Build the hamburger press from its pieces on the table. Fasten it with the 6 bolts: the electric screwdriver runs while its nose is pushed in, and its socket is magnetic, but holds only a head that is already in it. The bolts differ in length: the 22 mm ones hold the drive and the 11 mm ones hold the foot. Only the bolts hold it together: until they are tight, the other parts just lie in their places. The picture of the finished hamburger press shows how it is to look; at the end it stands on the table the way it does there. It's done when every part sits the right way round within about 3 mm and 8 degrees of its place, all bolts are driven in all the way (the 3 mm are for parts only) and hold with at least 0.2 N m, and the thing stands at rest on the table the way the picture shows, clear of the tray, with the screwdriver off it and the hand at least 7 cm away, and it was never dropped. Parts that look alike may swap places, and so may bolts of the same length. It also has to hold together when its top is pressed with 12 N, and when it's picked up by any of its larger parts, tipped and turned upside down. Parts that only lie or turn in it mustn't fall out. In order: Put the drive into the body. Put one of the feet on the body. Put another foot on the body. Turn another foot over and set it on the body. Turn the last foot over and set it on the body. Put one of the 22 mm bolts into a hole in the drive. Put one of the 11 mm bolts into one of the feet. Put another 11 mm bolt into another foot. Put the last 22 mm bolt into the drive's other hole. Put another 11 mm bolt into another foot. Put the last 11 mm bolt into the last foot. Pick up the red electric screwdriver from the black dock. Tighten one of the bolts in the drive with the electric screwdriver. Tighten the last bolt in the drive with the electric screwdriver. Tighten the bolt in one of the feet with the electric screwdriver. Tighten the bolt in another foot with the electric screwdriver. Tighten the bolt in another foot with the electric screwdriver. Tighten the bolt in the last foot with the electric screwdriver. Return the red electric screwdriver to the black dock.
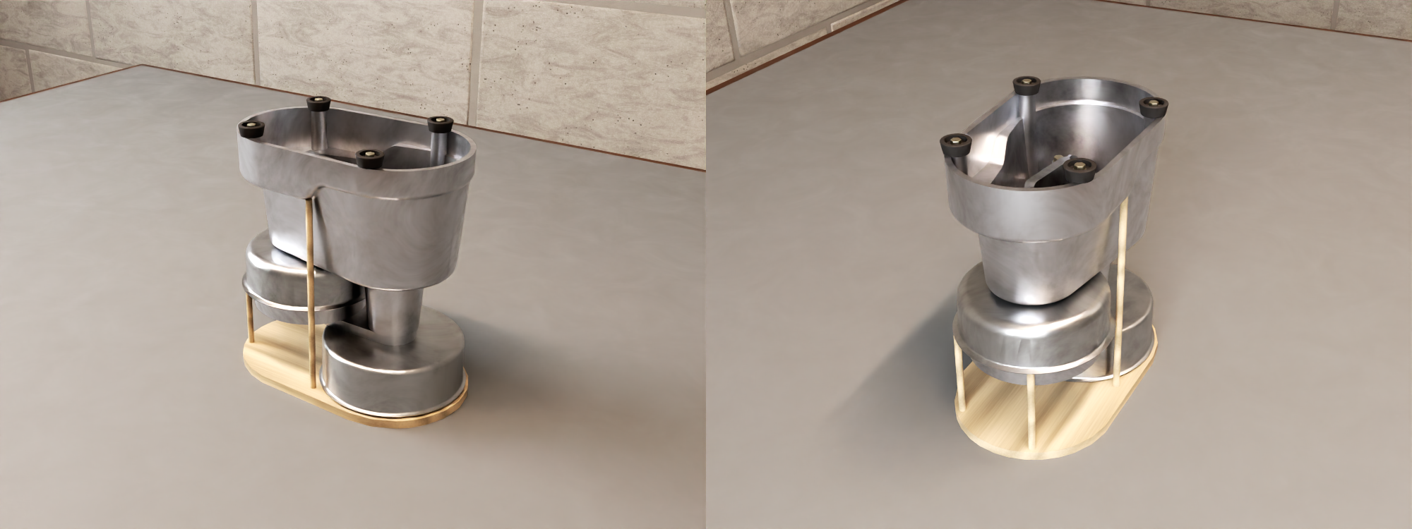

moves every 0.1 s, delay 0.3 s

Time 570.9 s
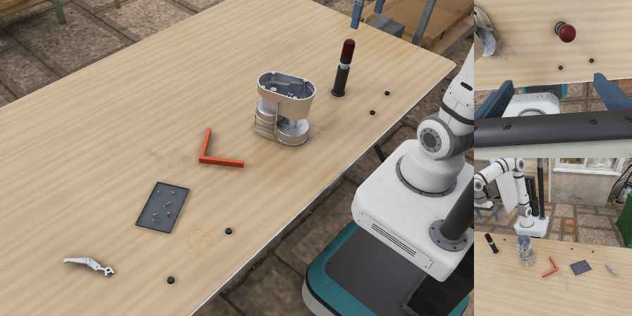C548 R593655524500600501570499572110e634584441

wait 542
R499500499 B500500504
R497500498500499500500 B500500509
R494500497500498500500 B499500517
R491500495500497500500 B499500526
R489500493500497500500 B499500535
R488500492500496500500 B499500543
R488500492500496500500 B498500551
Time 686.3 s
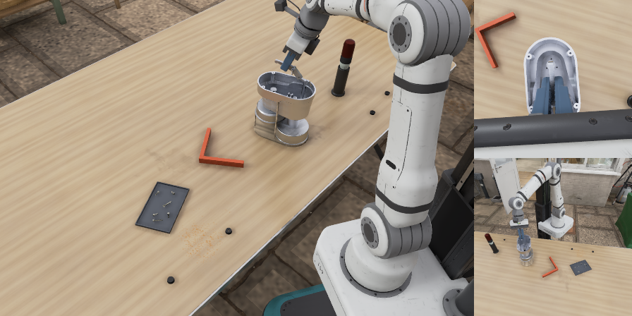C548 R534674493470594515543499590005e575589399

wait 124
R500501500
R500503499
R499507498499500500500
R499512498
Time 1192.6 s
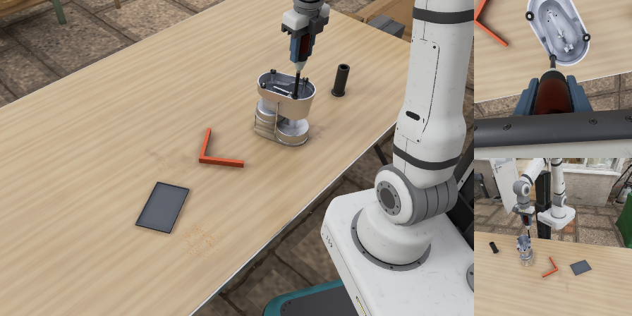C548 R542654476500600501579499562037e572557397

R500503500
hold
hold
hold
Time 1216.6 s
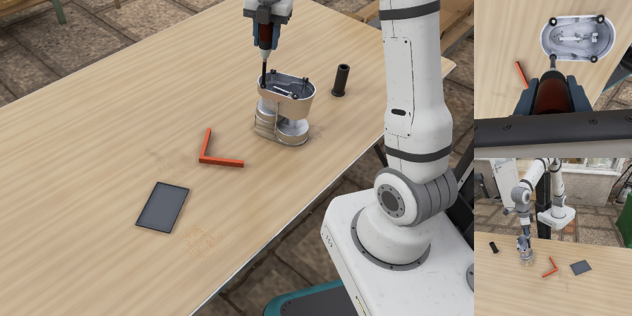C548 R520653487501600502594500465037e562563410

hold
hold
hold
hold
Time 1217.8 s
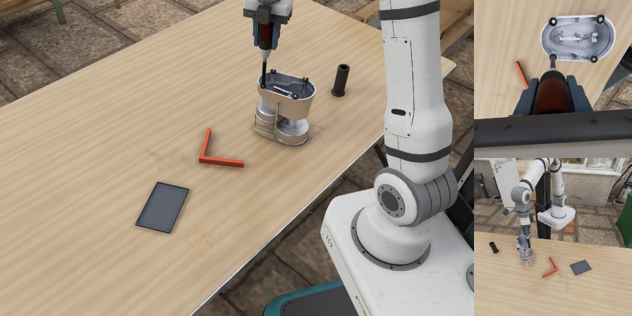C548 R520653487501600502594500465037e562563410

hold
hold
hold
hold
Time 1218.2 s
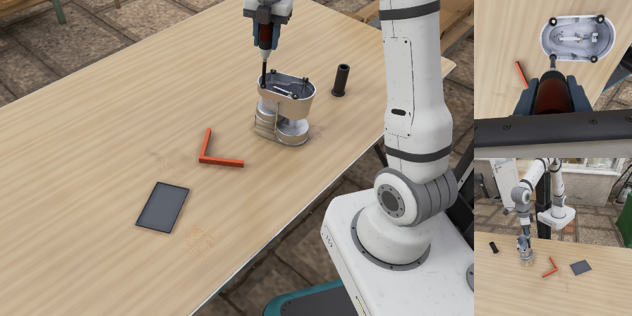C548 R520653487501600502594500465037e562563410

hold
hold
hold
hold
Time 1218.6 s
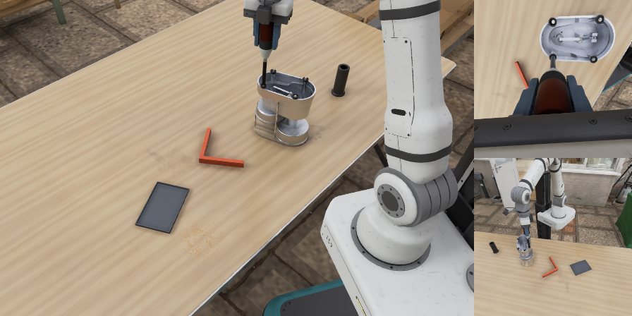C548 R520653487501600502594500465037e562563410

hold
hold
hold
hold
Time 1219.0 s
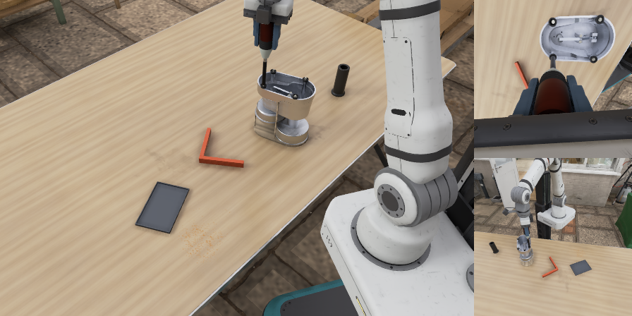C548 R520653487501600502594500465037e562563410

hold
hold
hold
hold
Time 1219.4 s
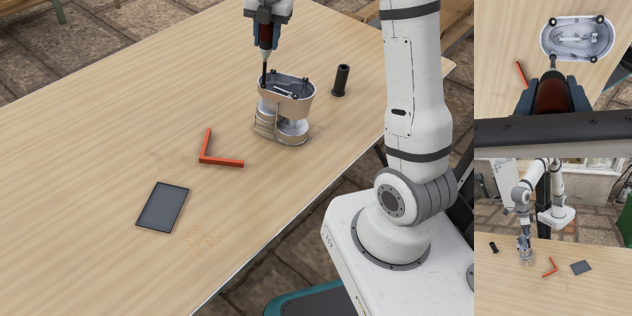C548 R520653487501600502594500465037e562563410

hold
hold
hold
hold
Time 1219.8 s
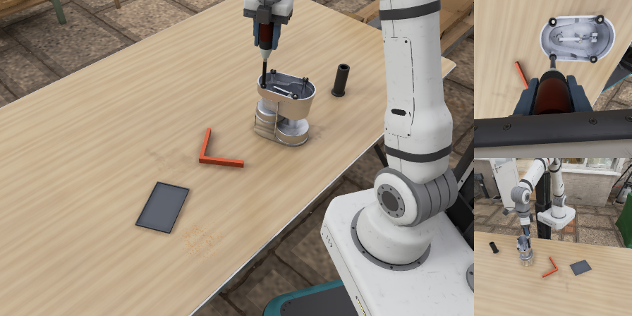C548 R520653487501600502594500465037e562563410

hold
hold
R500500500
R500501500
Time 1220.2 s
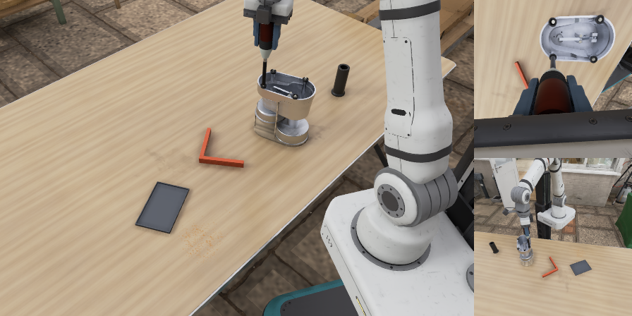C548 R520653487501600502594500465037e562563410

hold
R500502501
R500503501
R500504500
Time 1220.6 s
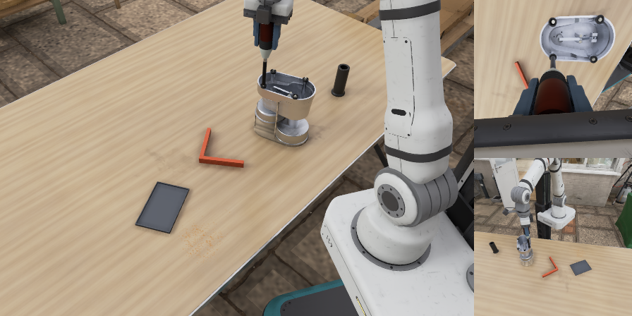C548 R520653487501600502594500465037e562563410

R500504500
hold
R500503500
hold
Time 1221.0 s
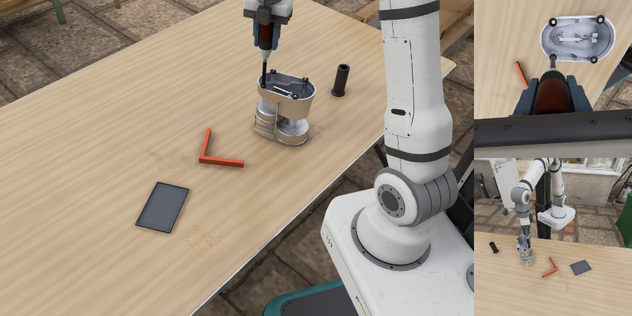C548 R520654488501600502594500465037e561564410

hold
hold
R500503500
hold
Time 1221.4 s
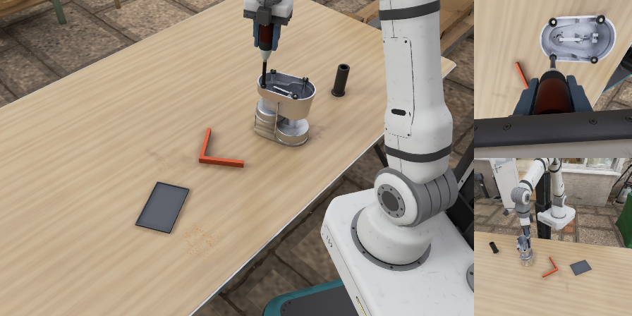C548 R520654488501600502594500465037e561564410

hold
R500503500
hold
hold
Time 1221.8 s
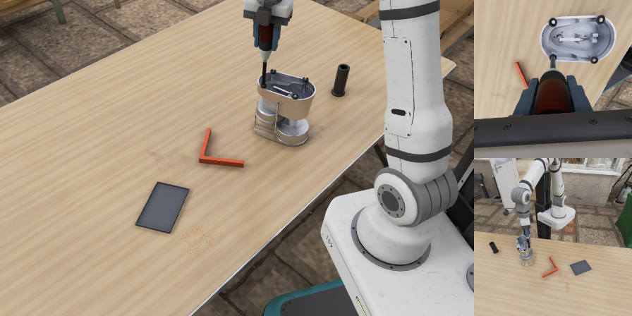C548 R520654488501600502594500465037e561564410

R500503500
hold
hold
R500503500
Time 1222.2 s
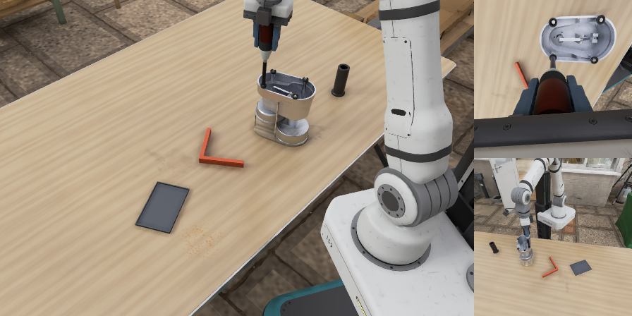C548 R520654488501600502594500465037e561564410

hold
hold
hold
R500503500
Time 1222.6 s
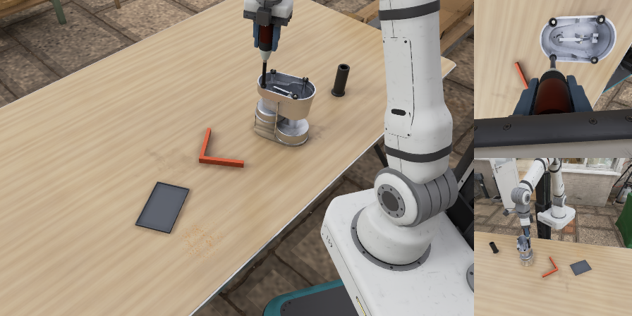C548 R520654488501600502594500465037e561564410

hold
hold
hold
R500503500
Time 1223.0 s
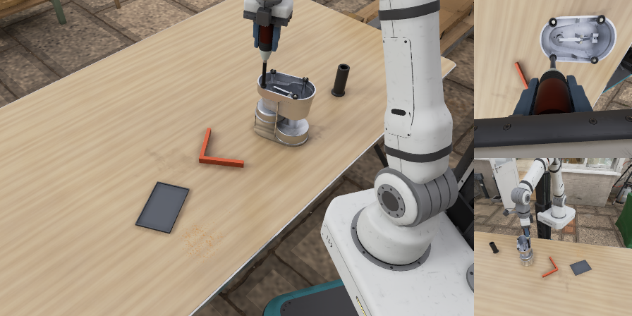C548 R520654487501600502594500465037e561564410

hold
hold
hold
R500503500
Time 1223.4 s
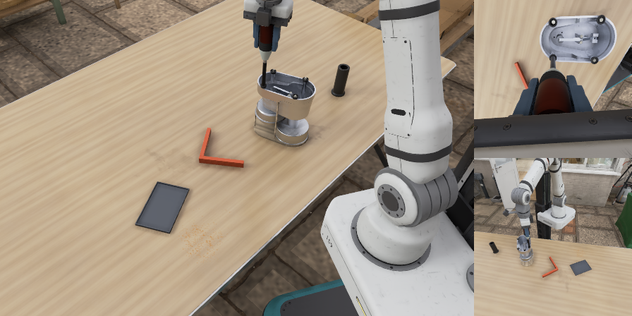C548 R520655488501600502594500465037e561564410

hold
hold
hold
hold
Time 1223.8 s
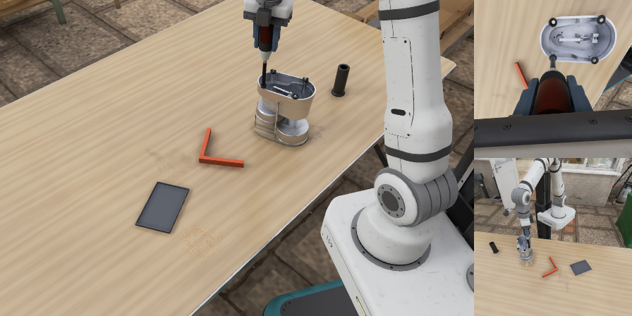C548 R520655488501600502594500465037e561564410

R500503500
hold
hold
hold
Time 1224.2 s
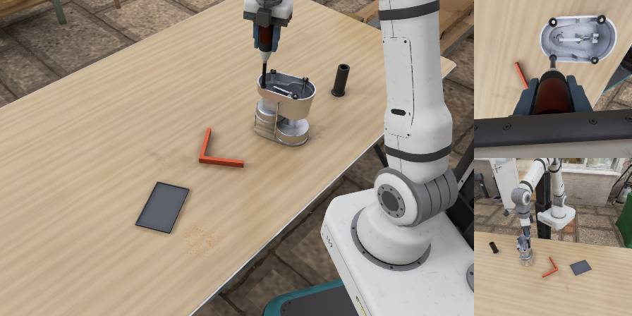C548 R520655488501600502594500465037e561564410

R500503500
hold
hold
hold
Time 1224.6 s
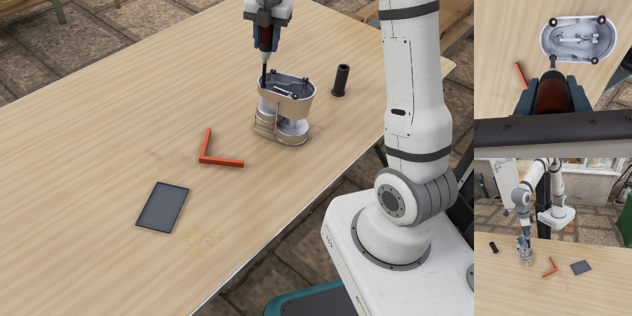C548 R520655488501600502594500466037e561564410

R500503500
hold
hold
hold
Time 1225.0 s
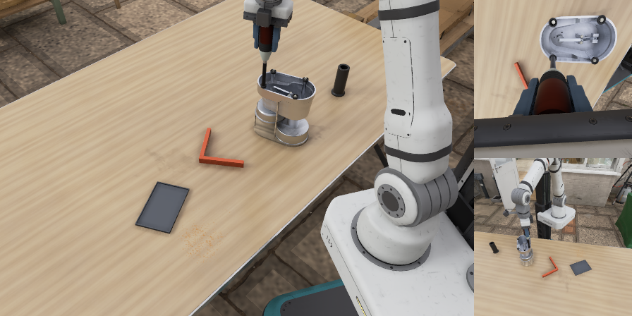C548 R520655488501600502594500465037e561564410

hold
hold
hold
hold
